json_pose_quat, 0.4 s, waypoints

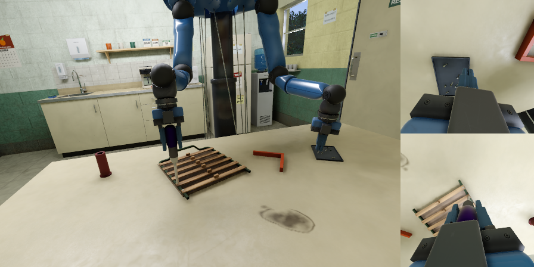R 650 -250 174, 19 3 -98, 18 -98 0, 40. L 476 338 49, -6 -8 -100, -45 -89 10, 2. Base. Camera 1224 -130 412, -94 -4 -33, -2 100 -8
{"right": {"position": [0.650, -0.250, 0.174], "rotation": [0.008, -0.991, -0.091, -0.096], "gripper": 0.040}, "left": {"position": [0.476, 0.338, 0.049], "rotation": [0.044, 0.972, -0.230, -0.023], "gripper": 0.002}, "base": [0.000, 0.000, 0.000]}

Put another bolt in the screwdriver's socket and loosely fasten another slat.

{"right": {"position": [0.649, -0.249, 0.169], "rotation": [0.011, -0.991, -0.091, -0.098], "gripper": 0.030}, "left": {"position": [0.477, 0.309, 0.061], "rotation": [0.073, 0.992, -0.086, -0.054], "gripper": 0.000}}
